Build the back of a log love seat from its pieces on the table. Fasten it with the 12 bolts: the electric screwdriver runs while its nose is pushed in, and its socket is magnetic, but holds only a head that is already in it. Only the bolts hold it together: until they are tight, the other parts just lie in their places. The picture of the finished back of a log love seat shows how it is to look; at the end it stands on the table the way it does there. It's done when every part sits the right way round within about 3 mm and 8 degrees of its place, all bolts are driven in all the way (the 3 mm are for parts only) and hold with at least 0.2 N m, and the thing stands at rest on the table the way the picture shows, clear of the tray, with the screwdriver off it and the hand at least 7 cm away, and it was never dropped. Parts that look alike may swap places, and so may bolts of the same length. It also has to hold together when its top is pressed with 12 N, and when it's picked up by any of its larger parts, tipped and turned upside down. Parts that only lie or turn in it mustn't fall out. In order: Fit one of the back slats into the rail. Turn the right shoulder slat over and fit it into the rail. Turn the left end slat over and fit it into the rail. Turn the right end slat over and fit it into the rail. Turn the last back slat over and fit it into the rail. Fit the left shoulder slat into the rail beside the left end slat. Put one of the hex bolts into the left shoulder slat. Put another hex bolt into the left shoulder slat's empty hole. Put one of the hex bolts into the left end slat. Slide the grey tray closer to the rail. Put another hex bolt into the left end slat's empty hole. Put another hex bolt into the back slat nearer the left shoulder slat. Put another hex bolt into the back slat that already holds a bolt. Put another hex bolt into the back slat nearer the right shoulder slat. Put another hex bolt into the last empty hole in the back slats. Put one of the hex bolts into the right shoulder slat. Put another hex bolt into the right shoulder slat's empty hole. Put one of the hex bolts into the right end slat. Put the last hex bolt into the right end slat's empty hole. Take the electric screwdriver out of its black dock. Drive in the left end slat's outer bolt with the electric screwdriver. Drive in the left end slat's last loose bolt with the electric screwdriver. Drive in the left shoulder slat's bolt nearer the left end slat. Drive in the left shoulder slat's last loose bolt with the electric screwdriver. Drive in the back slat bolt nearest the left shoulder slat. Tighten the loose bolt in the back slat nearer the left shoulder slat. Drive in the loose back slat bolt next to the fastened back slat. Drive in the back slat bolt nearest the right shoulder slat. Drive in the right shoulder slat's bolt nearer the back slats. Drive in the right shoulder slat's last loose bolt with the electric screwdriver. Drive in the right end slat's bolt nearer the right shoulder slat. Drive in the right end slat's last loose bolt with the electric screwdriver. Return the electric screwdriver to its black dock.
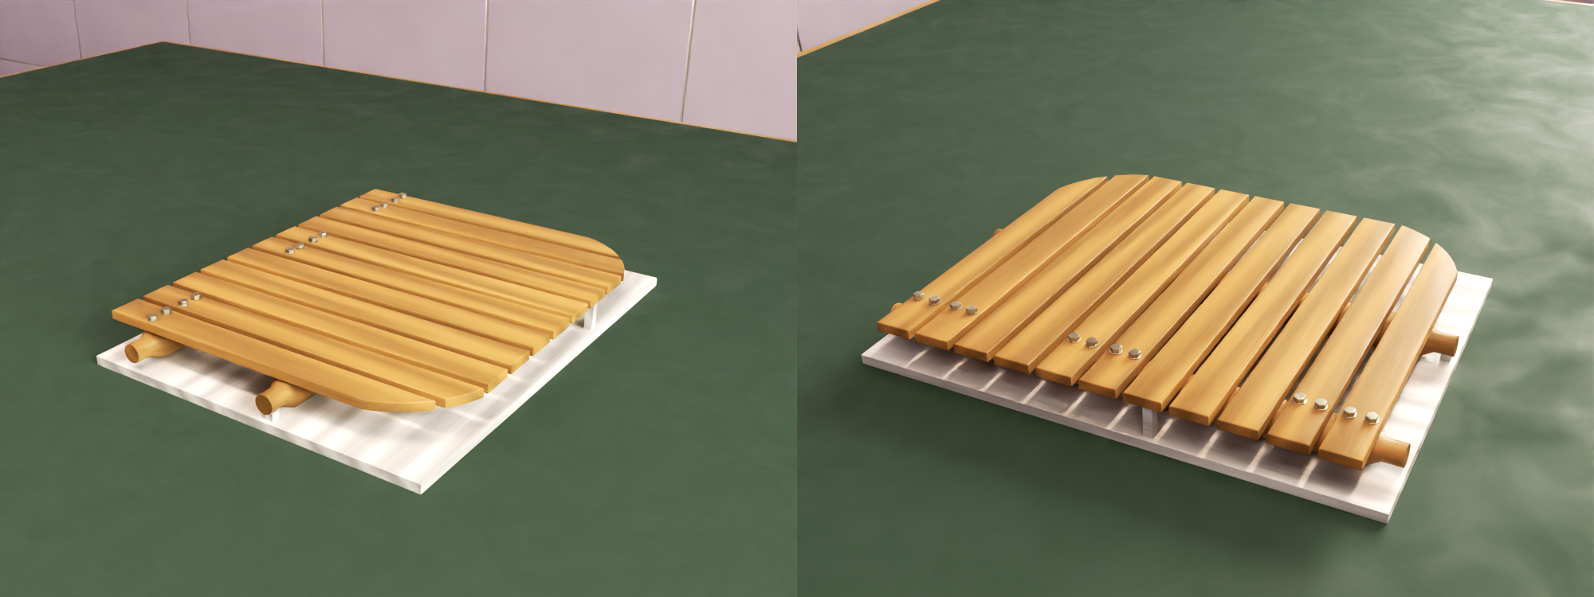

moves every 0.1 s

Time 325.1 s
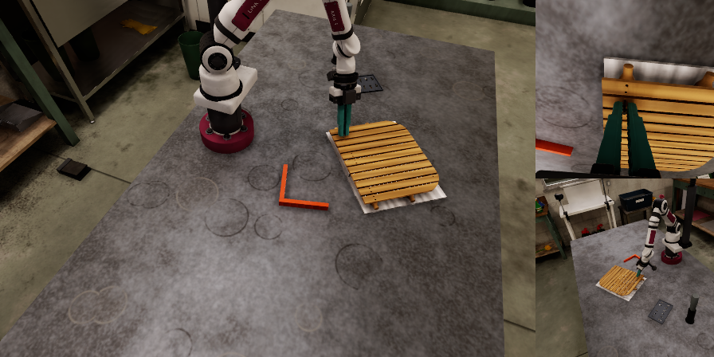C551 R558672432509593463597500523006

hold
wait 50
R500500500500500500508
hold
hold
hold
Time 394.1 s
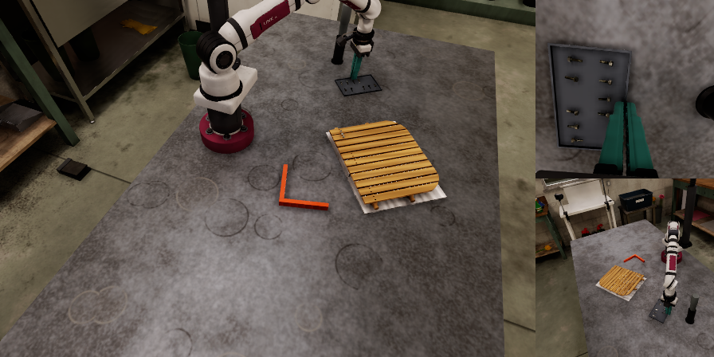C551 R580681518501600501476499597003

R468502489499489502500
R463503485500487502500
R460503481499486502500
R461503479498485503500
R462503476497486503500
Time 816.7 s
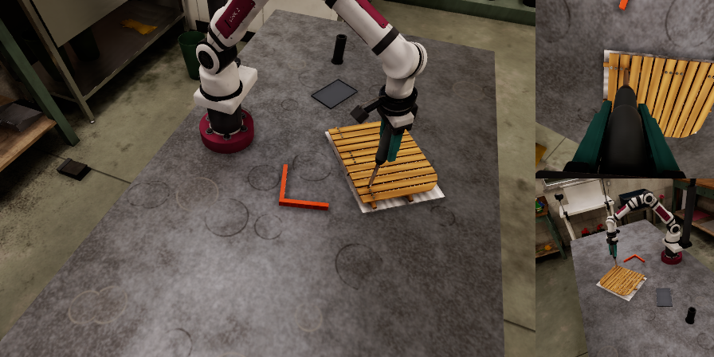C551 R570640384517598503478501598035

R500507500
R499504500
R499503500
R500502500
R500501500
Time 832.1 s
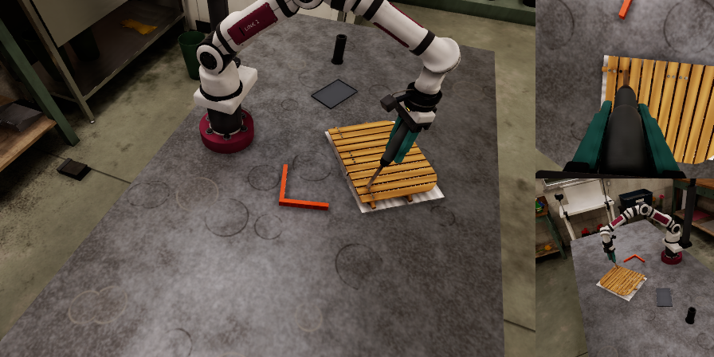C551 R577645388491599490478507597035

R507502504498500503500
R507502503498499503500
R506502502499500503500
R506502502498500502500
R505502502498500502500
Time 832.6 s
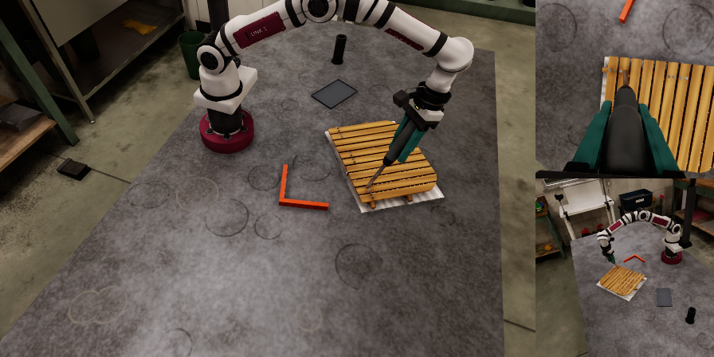C551 R580647390482597485477510597035

R504502501499500501500
R502500500500499500500
R501497500500499500500
R501493499
R500489499500500499500
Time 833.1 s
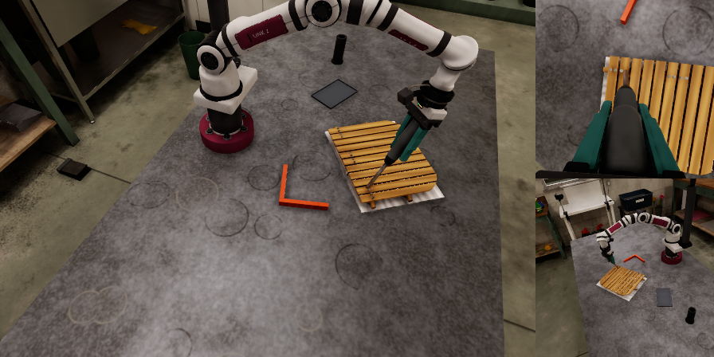C551 R581646390480597484476511597035

R499485499
R497484498501500498500
R495488496503500494500
R492492493505500491500
R488492491507500488500
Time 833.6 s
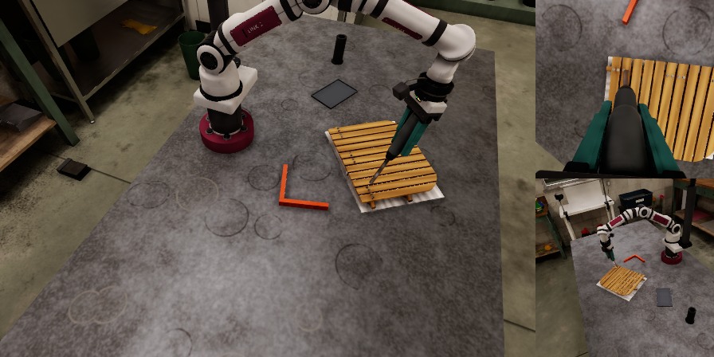C551 R579640388489599489477509597035

R486491489508500486500
R485489489508500486500
R485489489507500487500
R488490490506500489500
R492493493504500493500
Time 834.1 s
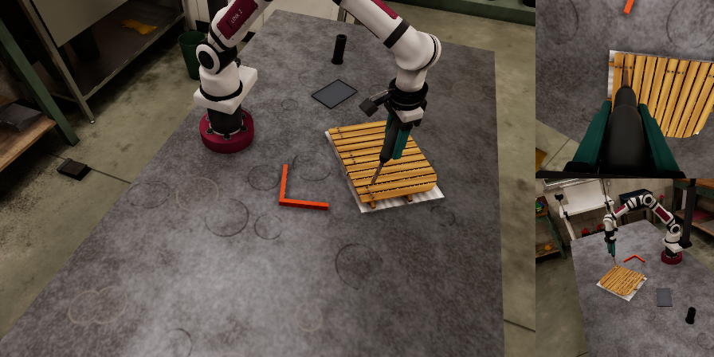C551 R571635382515599502478501598035

R496496497502500497500
hold
hold
hold
hold
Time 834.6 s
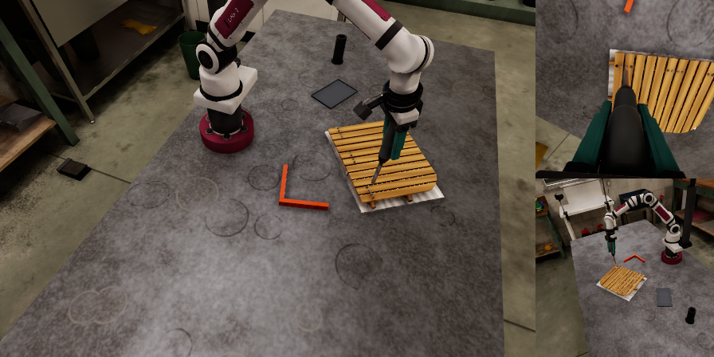C551 R570634381517598504478500598035

hold
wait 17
R500502500
R500505501
R500510501
R499513501
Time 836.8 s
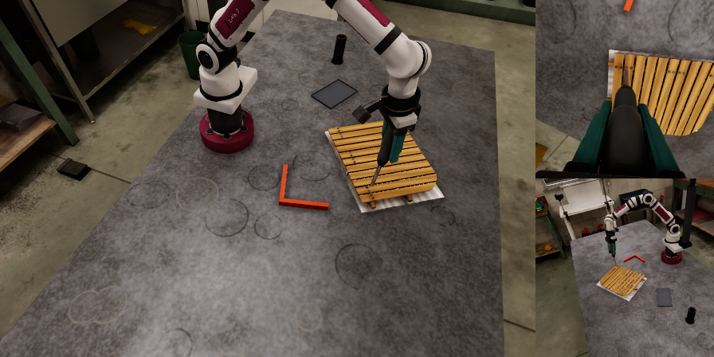C551 R570638382517598504478500598035

R499511500
R499507500
R499505500
R500503500
R500502500
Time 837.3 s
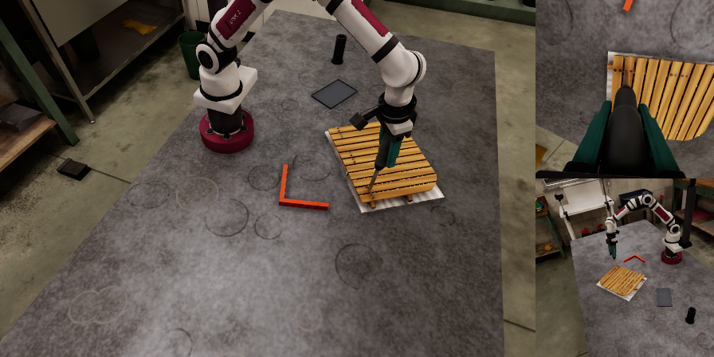C551 R570641382517598504478500598035

R500502500
R499502500
R499501500
hold
R500500500
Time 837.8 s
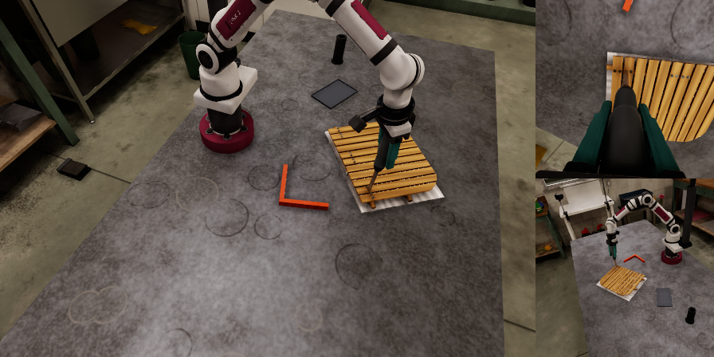C551 R570643382518598504478500598035

R500500500
R500501500
R500502500
hold
R500503500
hold
R500503500
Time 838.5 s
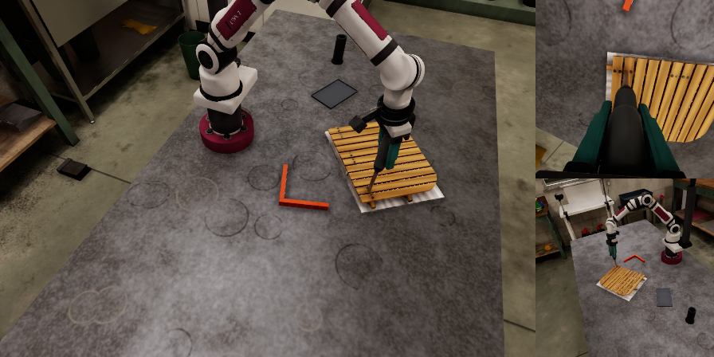C551 R570643382517598504478500598035

hold
R500503500
hold
R500503500
R500504500
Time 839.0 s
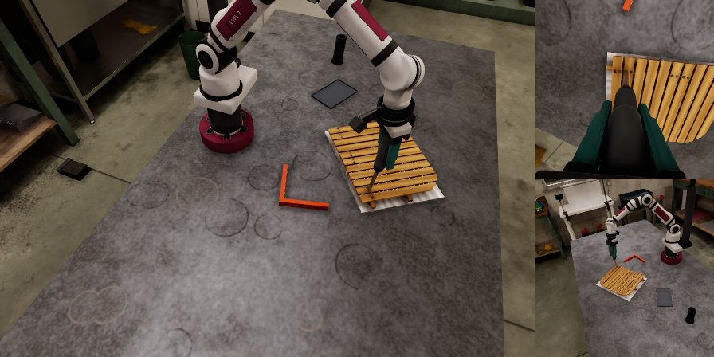C551 R570643382517598504478500598035

hold
hold
hold
hold
hold
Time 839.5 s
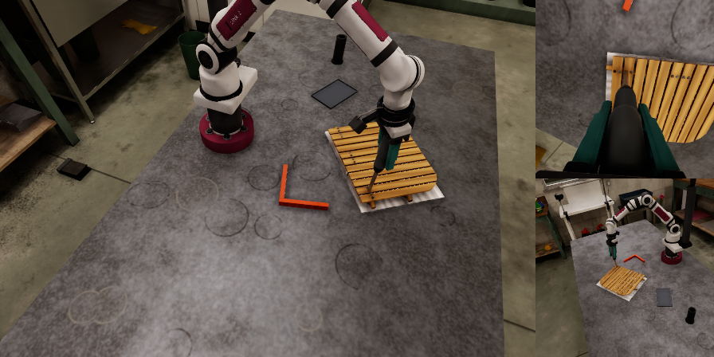C551 R570643382517598504478500598035

hold
R500503500
hold
R500503500
hold
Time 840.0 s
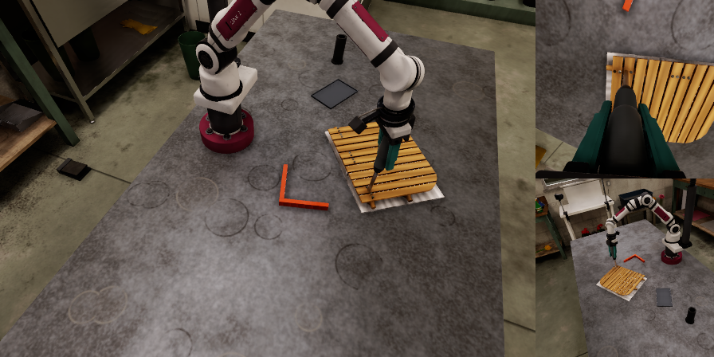C551 R570644382517598504478500598035

R500504500
hold
hold
hold
hold
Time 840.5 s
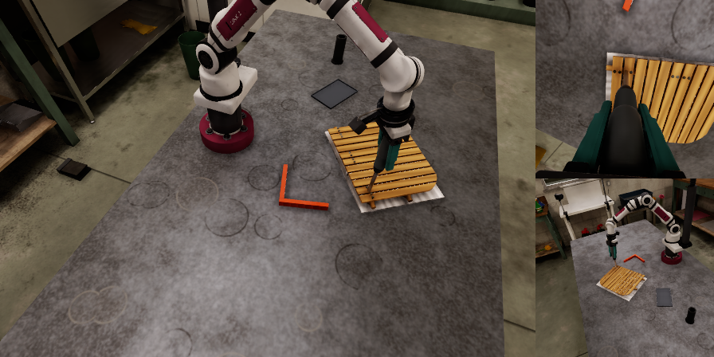C551 R570644382517598504478500598035

hold
R500504500
hold
hold
R500504500
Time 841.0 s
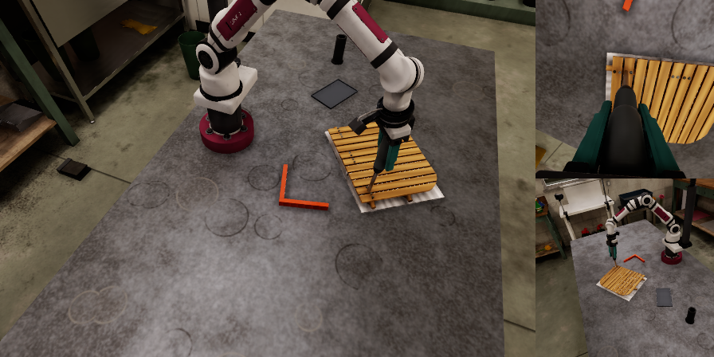C551 R570644382517598504478500598035

hold
hold
hold
R499504500
hold
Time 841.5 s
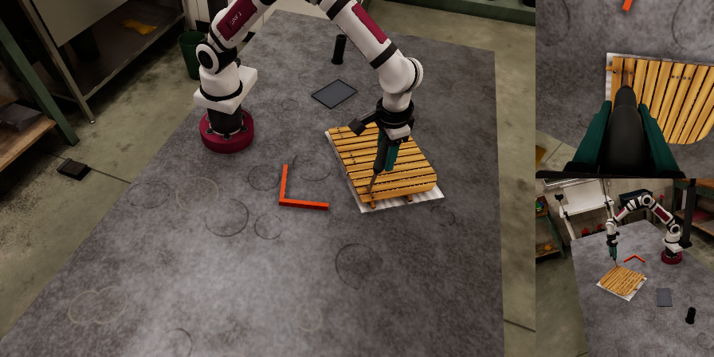C551 R570645382518598504478500598035

R500504500
hold
hold
hold
hold
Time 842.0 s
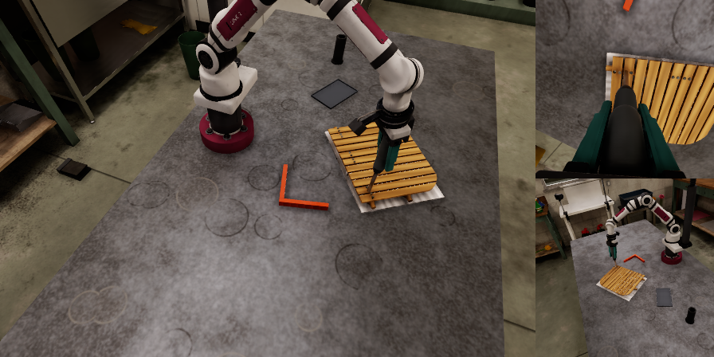C551 R570645382517598504477500597035

hold
hold
R500504500
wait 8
R501502500
R503500501499500501500
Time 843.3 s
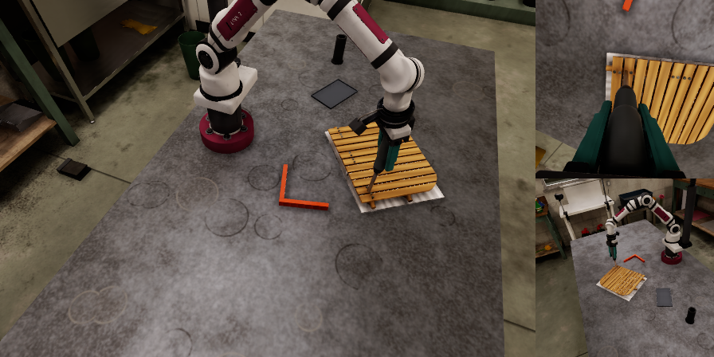C551 R570644382517599504478500598035

R505499502498500503500
R506500503497500503500
R506501504497500503500
R507501504498500504500
R507502504498500504500
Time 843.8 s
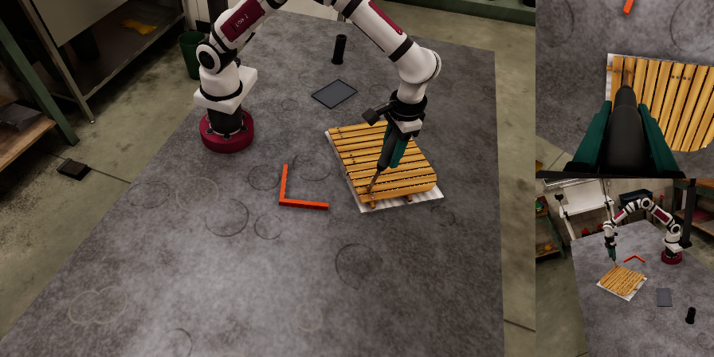C551 R573644383507600499478503598035

R507502503498501503500
R507502503498501503500
R507503503498500504500
R507503504498499504500
R507503504498500503500
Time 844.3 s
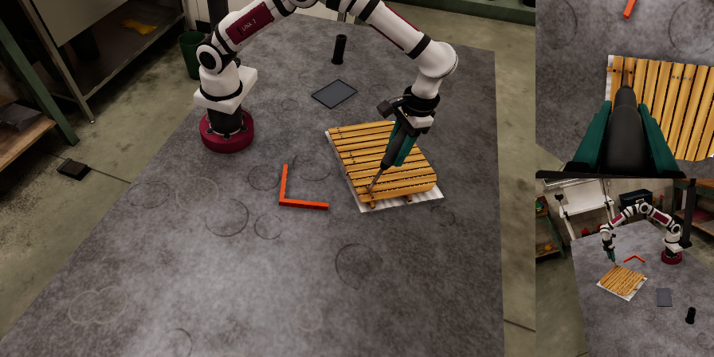C551 R576645385495600493478506597035

R507503504498500503500
R507503503498500503500
R507503503498500503500
R507503503499500503500
R507503503499500503500
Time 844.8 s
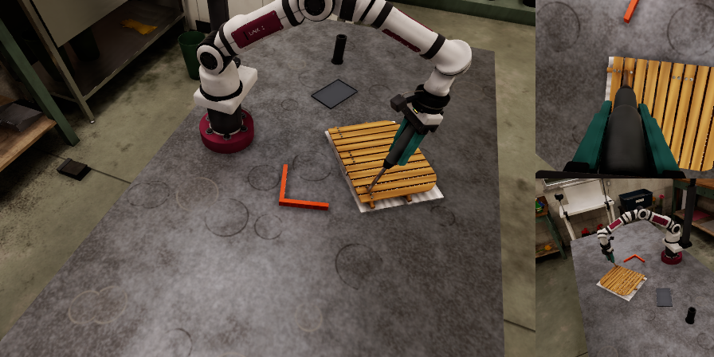C551 R579646387486598488477509597035

R506503503498500503500
R505503502499500502500
R504502501500500501500
R502500500500500500500
R501498500
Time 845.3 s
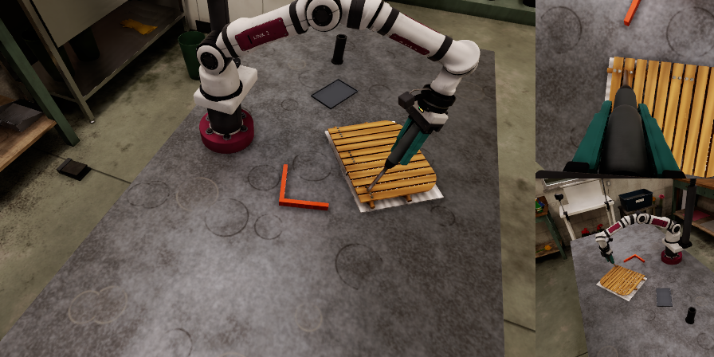C551 R581647388479597485477510597035

R501495499500500499500
R500491499
R499487500
R498485499501500498500
R496488496503500495500
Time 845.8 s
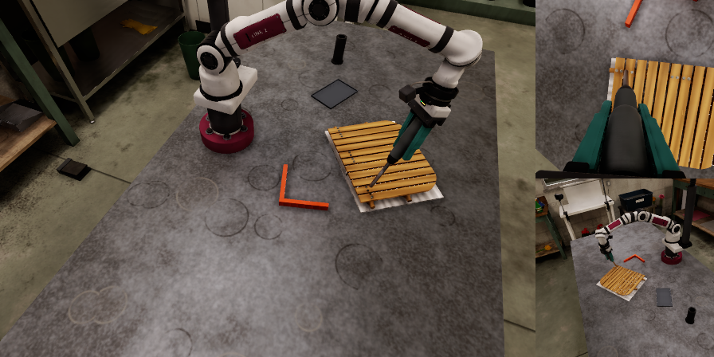C551 R580642387483597486477510597035

R493491494505500493500
R490492491506500490500
R488490489507500487500
R486488488508500485500
R486488488507500486500
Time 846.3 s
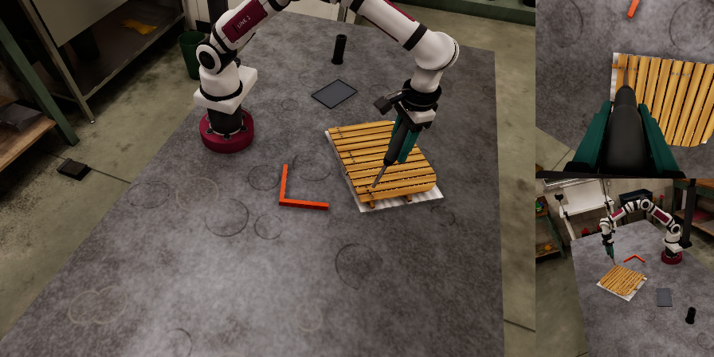C551 R574637381506600498478503598035

R488489489506501488500
R491491491505501491500
R495495495
hold
hold
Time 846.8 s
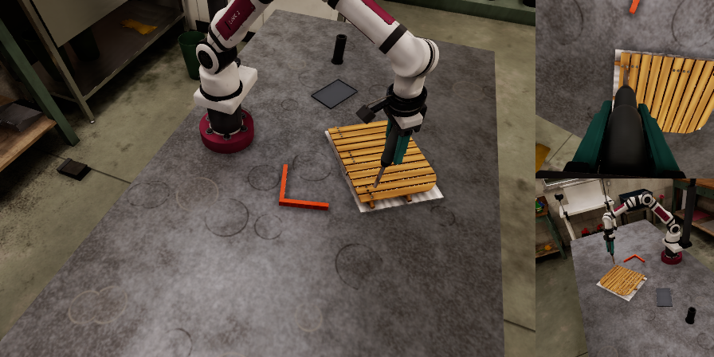C551 R571634378517599504479500598035

hold
hold
hold
hold
R500499500500500499500
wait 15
R500501500
